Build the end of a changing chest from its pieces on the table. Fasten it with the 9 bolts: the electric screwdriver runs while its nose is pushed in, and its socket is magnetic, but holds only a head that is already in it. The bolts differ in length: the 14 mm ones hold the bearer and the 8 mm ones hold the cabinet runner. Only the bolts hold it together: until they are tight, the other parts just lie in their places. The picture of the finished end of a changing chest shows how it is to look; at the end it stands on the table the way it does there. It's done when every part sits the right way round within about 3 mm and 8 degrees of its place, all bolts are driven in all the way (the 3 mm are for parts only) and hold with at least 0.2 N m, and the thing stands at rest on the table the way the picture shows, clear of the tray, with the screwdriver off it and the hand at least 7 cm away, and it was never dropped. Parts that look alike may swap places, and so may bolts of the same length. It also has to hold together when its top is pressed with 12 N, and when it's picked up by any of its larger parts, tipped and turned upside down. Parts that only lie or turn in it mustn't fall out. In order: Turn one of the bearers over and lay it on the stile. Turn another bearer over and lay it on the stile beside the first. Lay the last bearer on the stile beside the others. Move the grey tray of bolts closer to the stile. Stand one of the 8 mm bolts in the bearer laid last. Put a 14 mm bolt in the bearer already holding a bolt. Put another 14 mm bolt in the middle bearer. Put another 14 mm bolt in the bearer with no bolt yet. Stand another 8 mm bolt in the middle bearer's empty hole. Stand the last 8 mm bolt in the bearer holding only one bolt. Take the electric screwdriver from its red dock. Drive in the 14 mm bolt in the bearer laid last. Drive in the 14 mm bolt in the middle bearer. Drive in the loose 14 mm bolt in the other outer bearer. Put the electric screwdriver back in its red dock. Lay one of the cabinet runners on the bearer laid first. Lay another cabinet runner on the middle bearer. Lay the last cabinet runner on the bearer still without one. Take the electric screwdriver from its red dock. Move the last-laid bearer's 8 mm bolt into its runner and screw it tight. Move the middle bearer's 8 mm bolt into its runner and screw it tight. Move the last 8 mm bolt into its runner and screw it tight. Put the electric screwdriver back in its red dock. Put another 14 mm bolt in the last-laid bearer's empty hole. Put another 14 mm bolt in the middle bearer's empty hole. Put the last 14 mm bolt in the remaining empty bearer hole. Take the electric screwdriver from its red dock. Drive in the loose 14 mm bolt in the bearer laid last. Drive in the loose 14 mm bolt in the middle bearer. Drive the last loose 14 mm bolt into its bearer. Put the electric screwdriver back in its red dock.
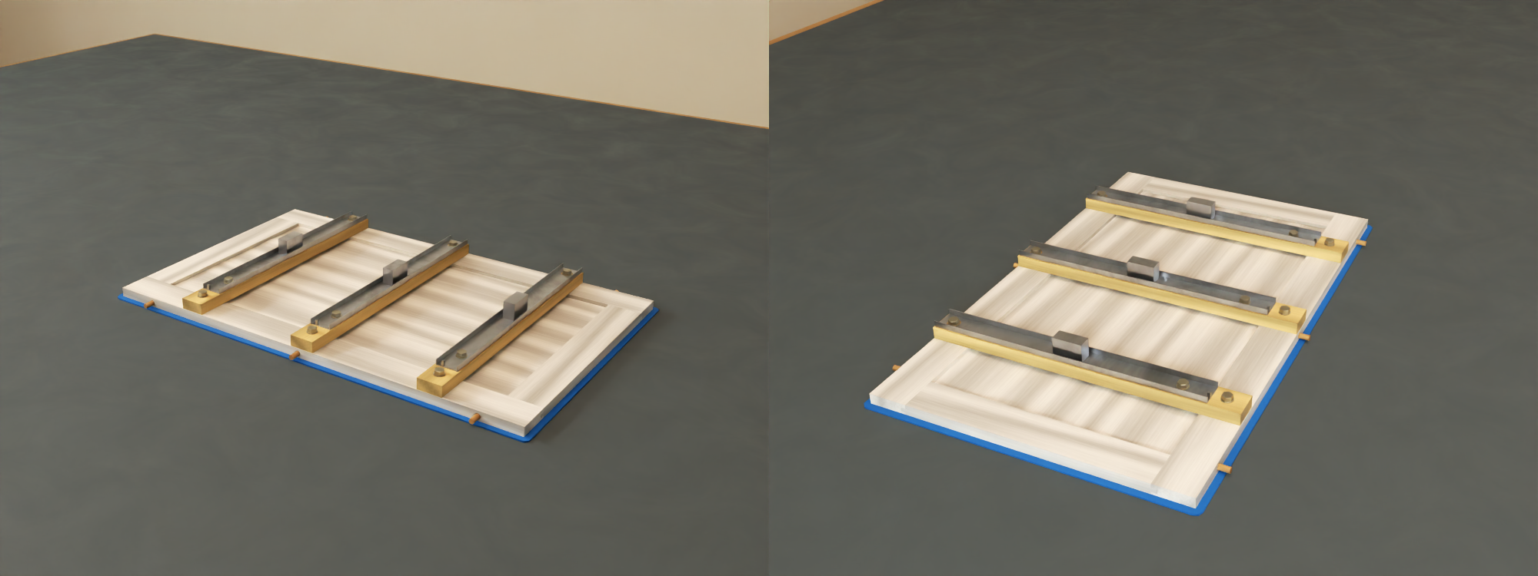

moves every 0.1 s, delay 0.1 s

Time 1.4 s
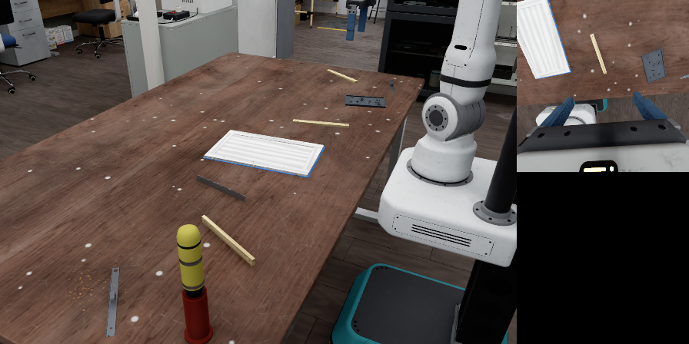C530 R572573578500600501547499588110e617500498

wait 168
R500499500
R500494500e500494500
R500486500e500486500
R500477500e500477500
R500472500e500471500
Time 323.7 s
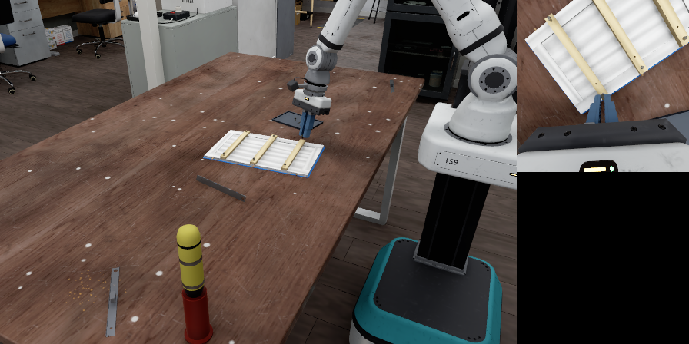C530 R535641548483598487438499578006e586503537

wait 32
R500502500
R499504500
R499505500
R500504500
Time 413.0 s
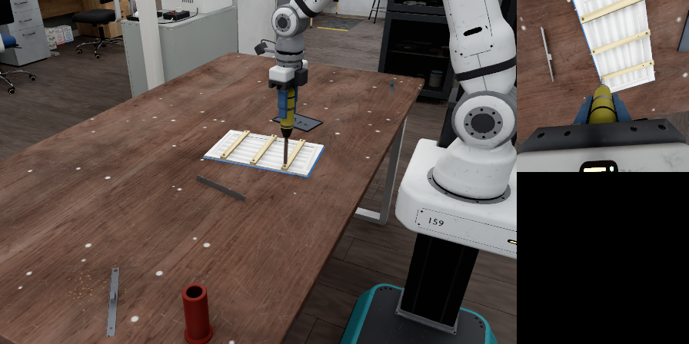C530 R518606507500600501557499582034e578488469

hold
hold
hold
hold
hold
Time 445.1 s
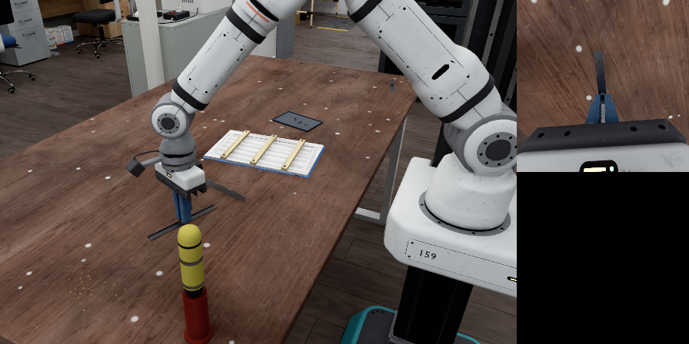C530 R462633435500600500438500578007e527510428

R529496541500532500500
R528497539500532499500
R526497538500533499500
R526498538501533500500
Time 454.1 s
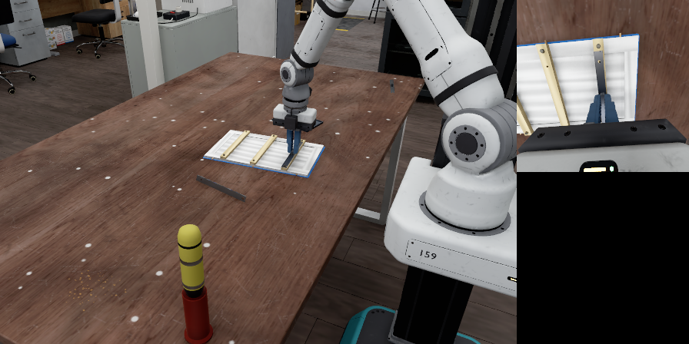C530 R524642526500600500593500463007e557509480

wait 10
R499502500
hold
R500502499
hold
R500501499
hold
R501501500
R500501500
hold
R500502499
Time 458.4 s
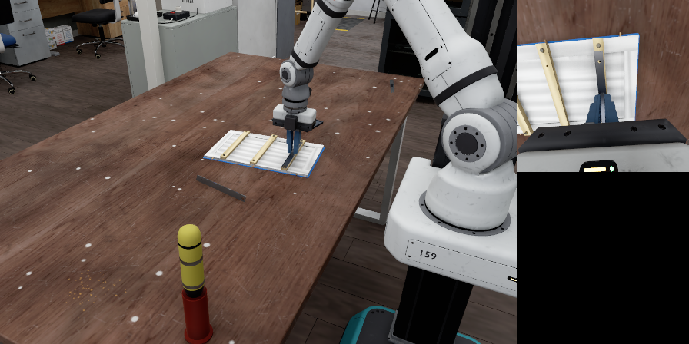C530 R524642525500600500593500463007e557509480

hold
hold
hold
hold
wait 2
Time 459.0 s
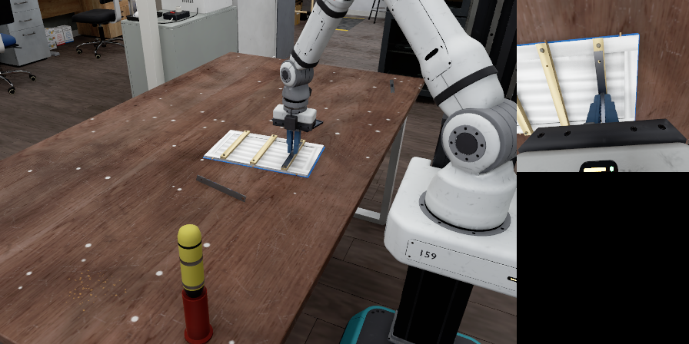C530 R524642525500600500593500463007e557509480

hold
hold
hold
hold
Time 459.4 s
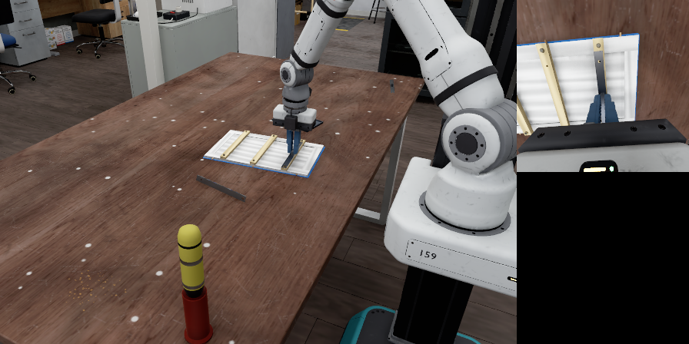C530 R524642525500600500593500463007e557509480

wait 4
R500501500
R500501500500500500519
hold
hold
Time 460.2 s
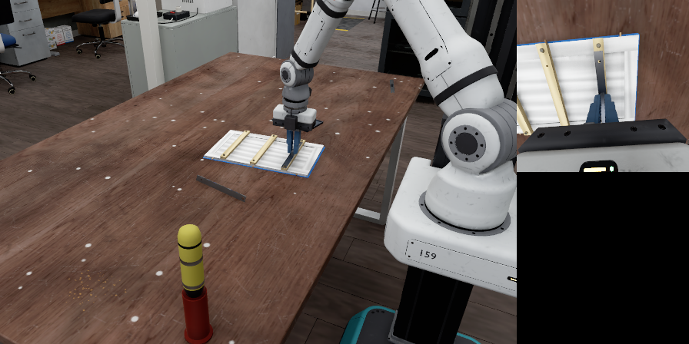C530 R524642525500600500593500463007e557509480

hold
hold
hold
R499496501
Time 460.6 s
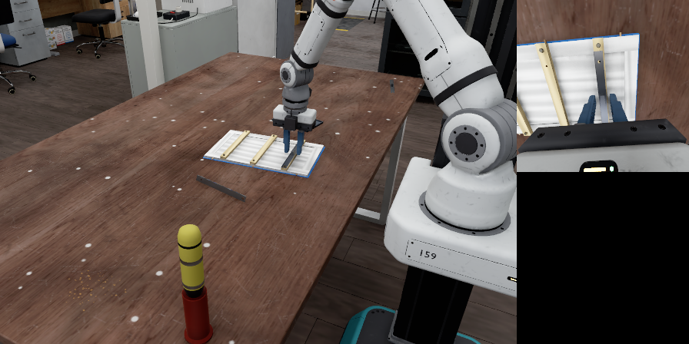C530 R524643525500600500593500463026e557509480

R499487501
R499476501
R501467501
R502466501
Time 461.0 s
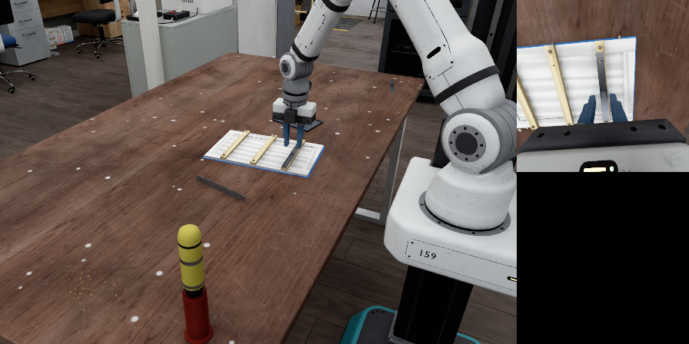C530 R524636526500600500593500463026e558507478

R501472501
R500482500
R499492500
hold
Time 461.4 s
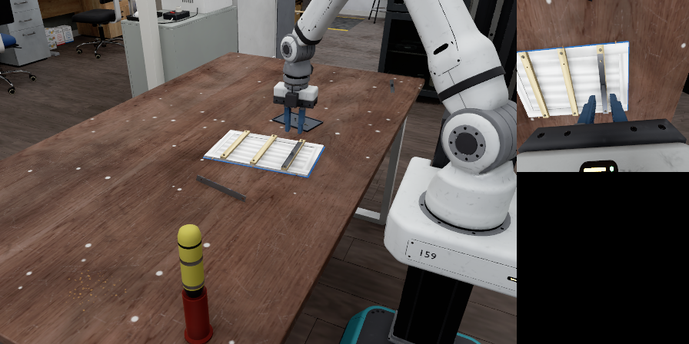C530 R524626526500600500593500463026e562501473

hold
hold
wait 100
R498498498500498500500
R493495493500495500500
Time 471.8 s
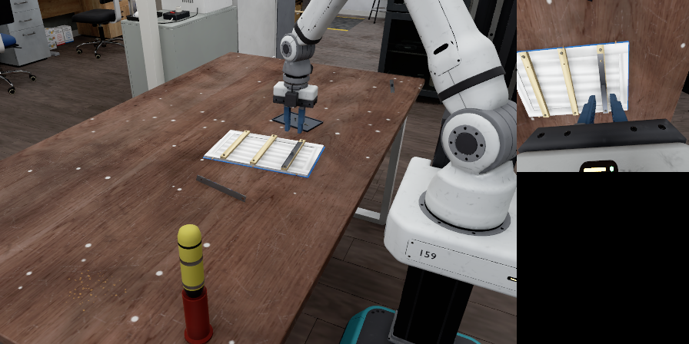C530 R524626526500600500593500463026e562501473

R484493486500489500505
R473494478500482500500
R464496472500476500500
R459499469500472500500
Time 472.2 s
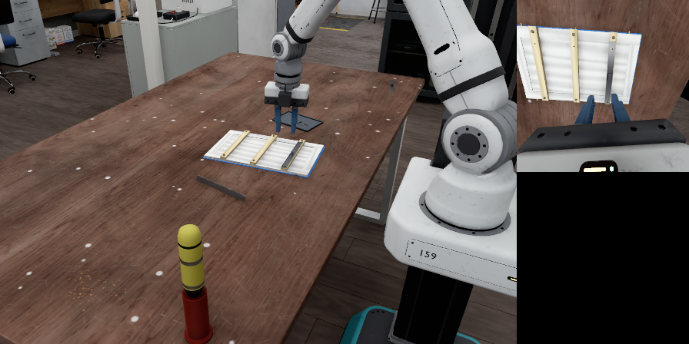C530 R516624519500600500598500482031e560500470

R458501468500471500500
R459503466499470500500
R460503465499471500503
R460504466500471500500
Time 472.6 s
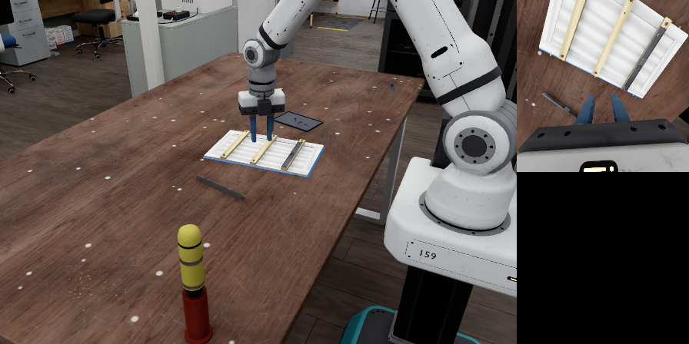C530 R499624506501600500597499523034e552501464

R460506468500472501500
R461509469499472501500
R464511471499475500500
R469512475500479500500
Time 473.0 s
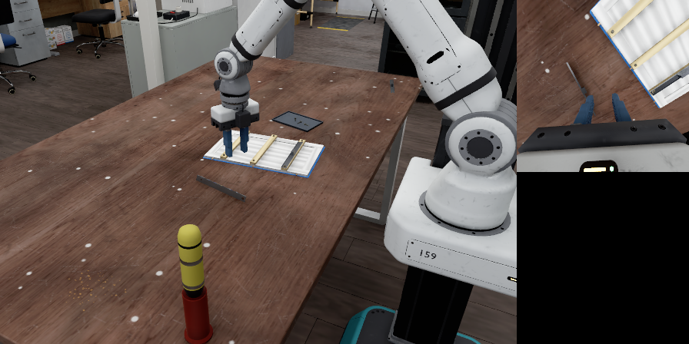C530 R483627493501600500581499559034e542504458

R476513480500484500500
R485514488500490501500
R493512494500495501500
R498507498
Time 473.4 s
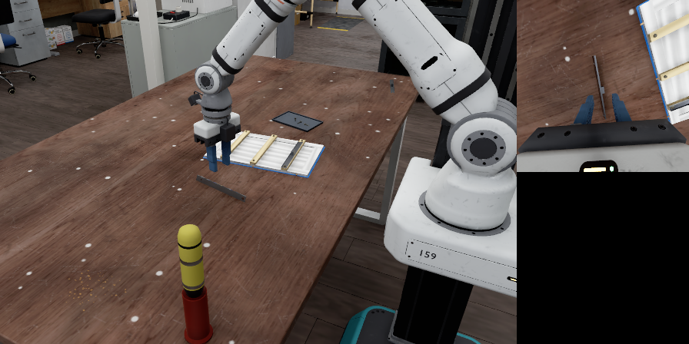C530 R475633486501600501567499574034e535509455

hold
hold
hold
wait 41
R501501497500500500505
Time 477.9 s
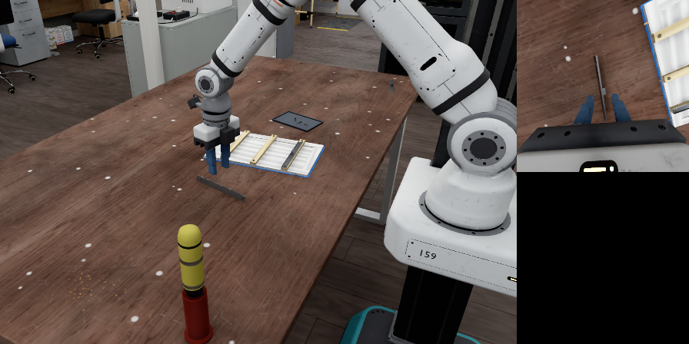C530 R474634485500600501567499574034e534510455

R504506490500498500500
R507513484500497500504
R508521482499496500500
R507524485
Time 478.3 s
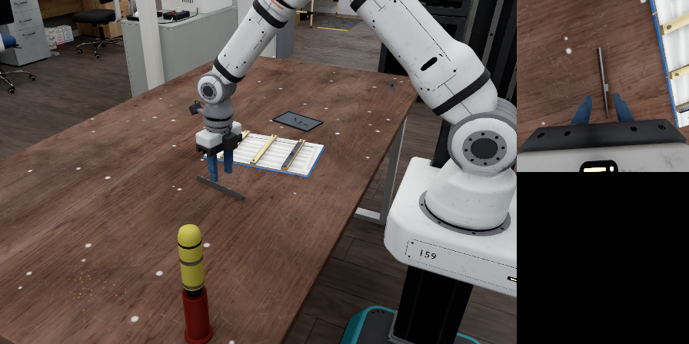C530 R476637481500600501565499576040e534510454

R503521491500498500500
R500514495
R497507495
R495502494
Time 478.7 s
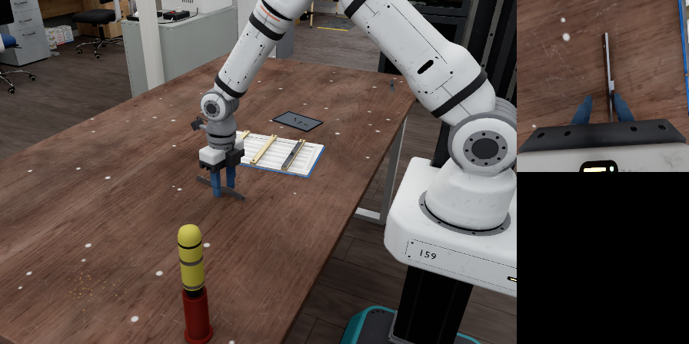C530 R477645477500600500563499578040e530513454

R494500492
R494500492
R494500492
R495498496
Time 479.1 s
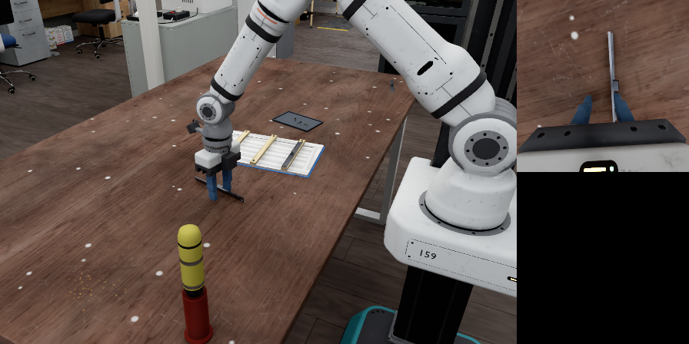C530 R475645474500600501563500578040e529514452

R498495504
R500492512
R501492515
R501494513
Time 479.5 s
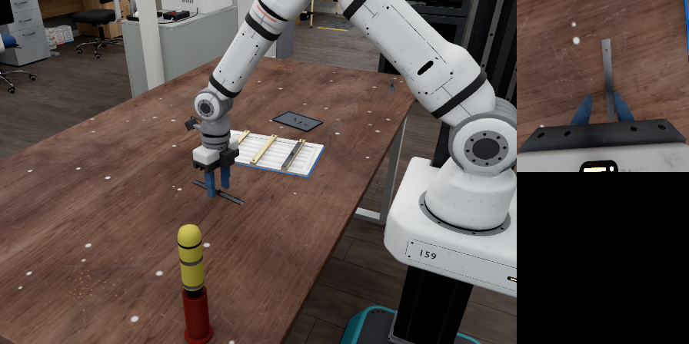C530 R474643477500600500563500578040e529514452

hold
hold
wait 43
R500500501500500500491
R498501503
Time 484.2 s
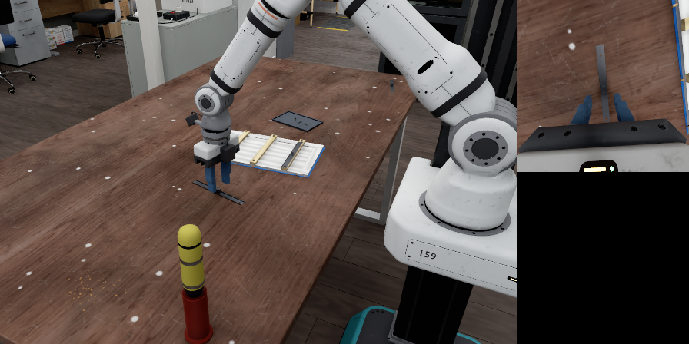C530 R474642479500600500563500578040e530513454

R497504505500500499486
R497507505
R497509504
R498508502
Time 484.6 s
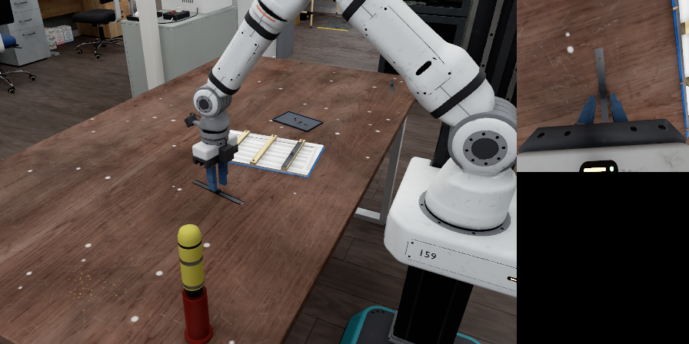C530 R474644480501600500563499578026e529515455

R499507501
hold
hold
hold
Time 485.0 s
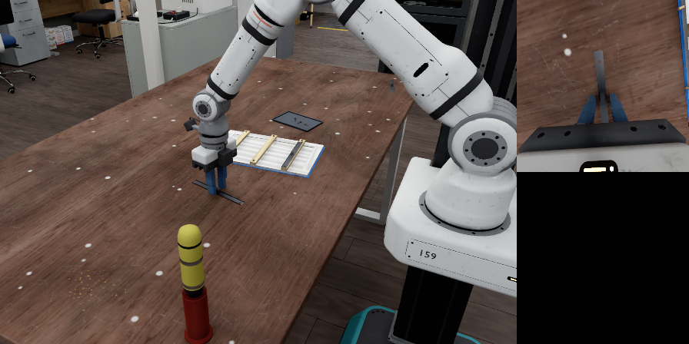C530 R473646481501600500563499578026e527517456

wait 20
R500500500500500500474
hold
hold
hold
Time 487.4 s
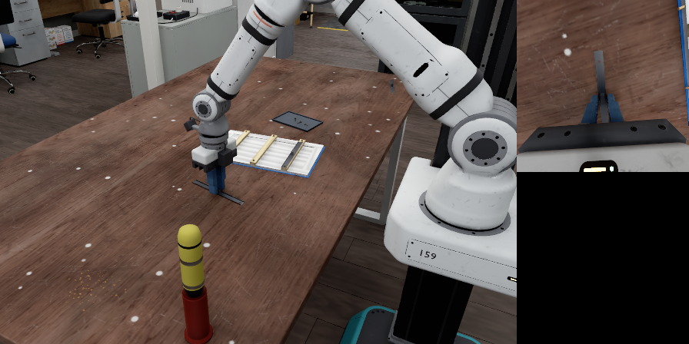C530 R473646481501600500563499578013e527517456

hold
hold
hold
R501495502500502500500
R503487506500505500500
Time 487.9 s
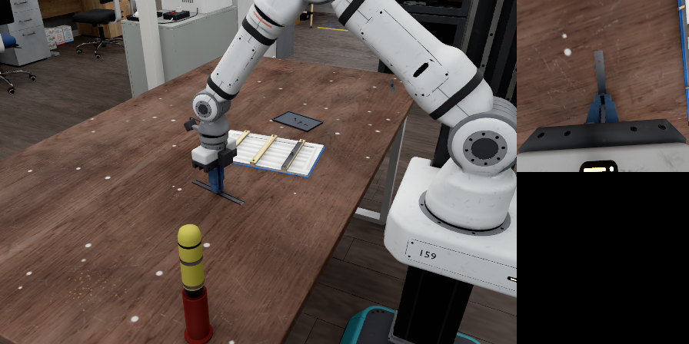C530 R473646481501600500563499578007e527517456

R509481517500512501500
R517480529500520501500
R523483539500526500500
R526486543500529499500
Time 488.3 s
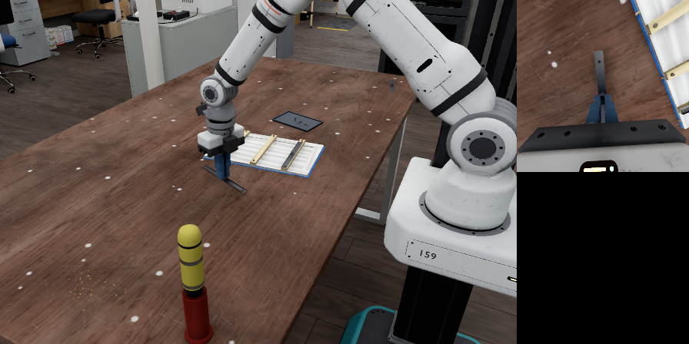C530 R478639490500600500578500563007e532513458

R526491545500531499500
R526494545501531500500
R525497544501531500500
R524499543501531500500
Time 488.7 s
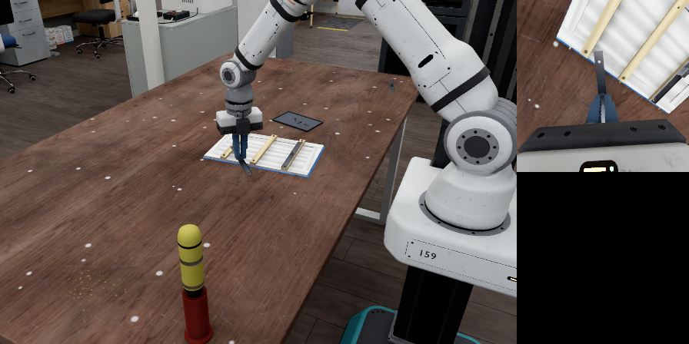C530 R488636508500600500597500525007e540512467

R523501544500530500500
R523502544500529500500
R522504539500526500500
R520507532501522500500
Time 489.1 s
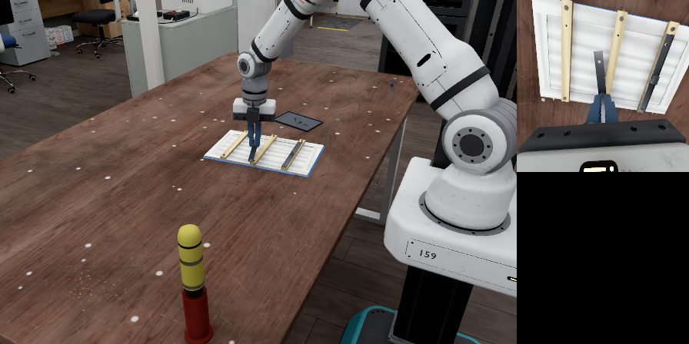C530 R498636526500600499598500482007e545514476

R514510522501515499500
R507510513501509499500
R502508506500504500500
hold
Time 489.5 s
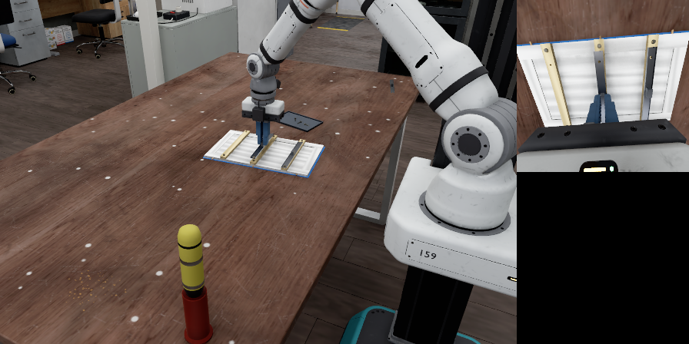C530 R503640534501600500593499463007e547518482

hold
hold
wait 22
R500500499
R500501498
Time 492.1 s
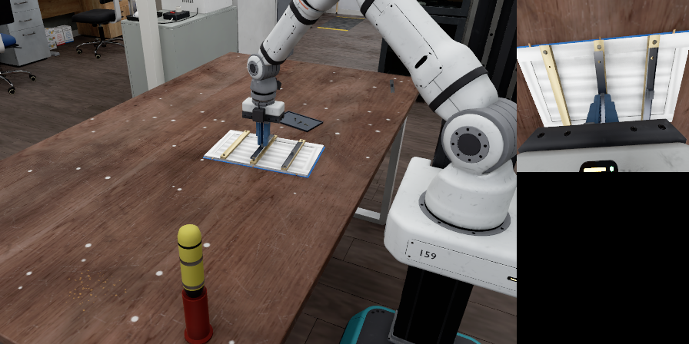C530 R503641534500600499593500463007e547518483

R500502498
R500502499
R500502500
hold
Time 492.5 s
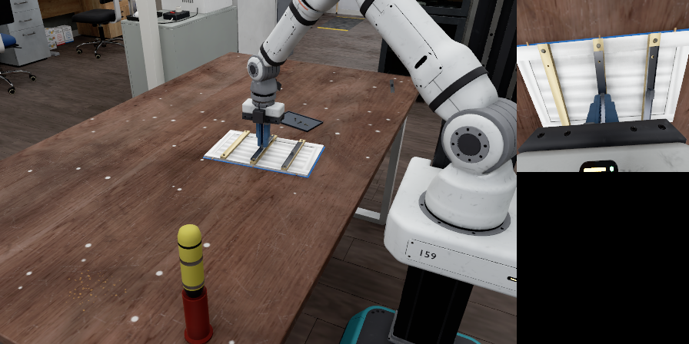C530 R503641534500600499593500463007e547519483

R500501500
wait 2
R501501500
R501502500
R500502500
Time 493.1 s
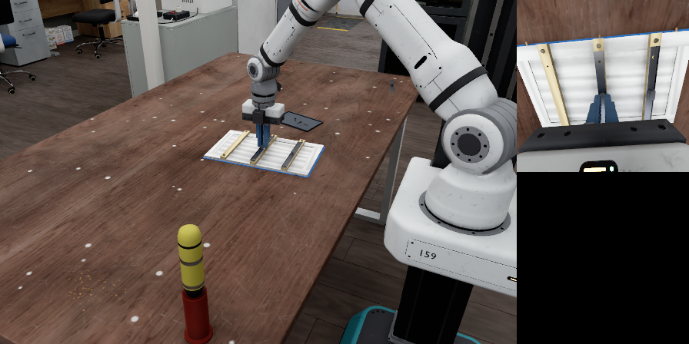C530 R503642534500600499593500463007e547519483

R499502500
hold
hold
R500501500
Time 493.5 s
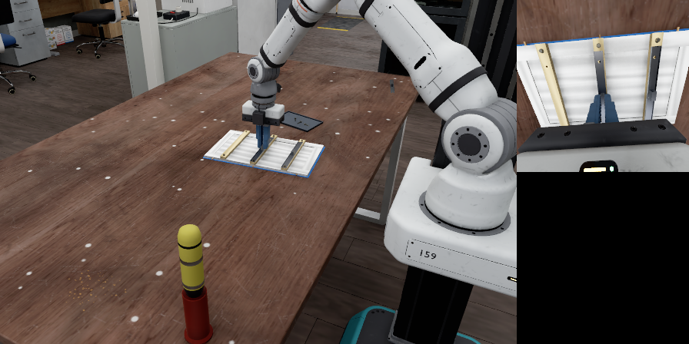C530 R503643534500600499593500463007e546519483

hold
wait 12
R500500500
R500500500500500500519
hold
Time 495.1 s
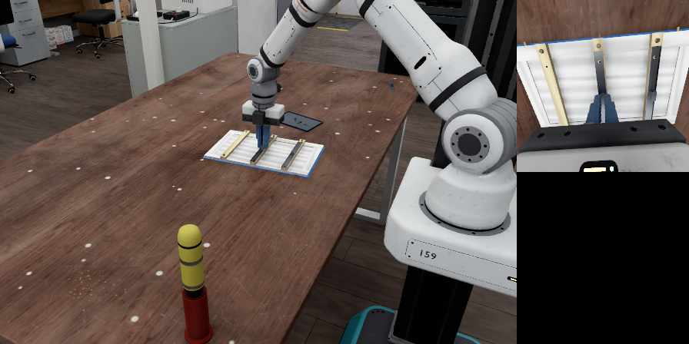C530 R503643534500600499593500463007e546519483

hold
hold
hold
hold
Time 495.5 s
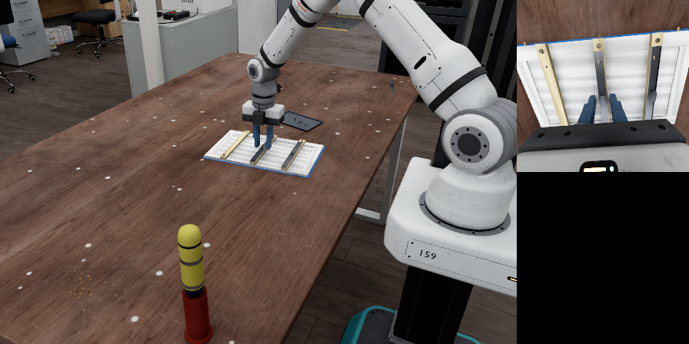C530 R503643534500600499593500463026e546519483

R500495500
R501486500
R501475499
R501467500
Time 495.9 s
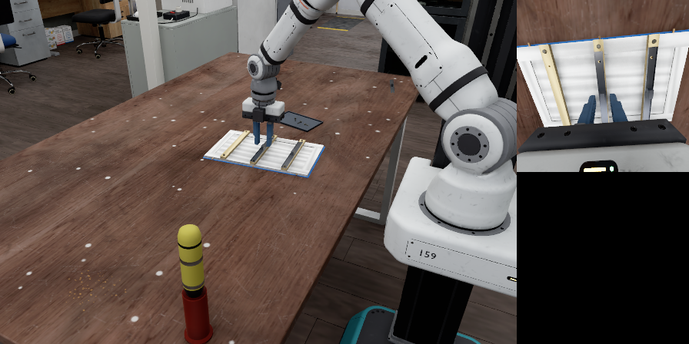C530 R503639534500600499593499463026e547518483

R500467500
R500474501
R500485500
R500494500
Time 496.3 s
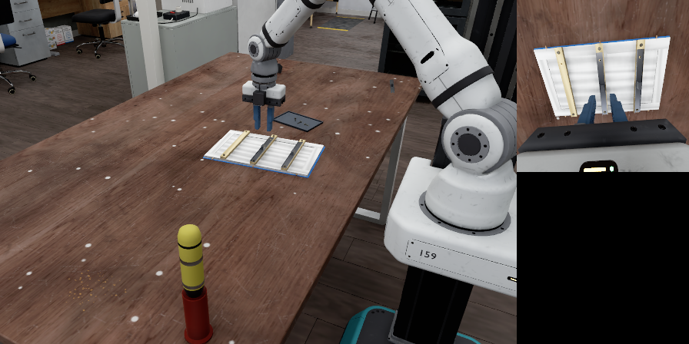C530 R503627534500600499593500463026e551512479

hold
hold
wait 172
R500505499
R499511499
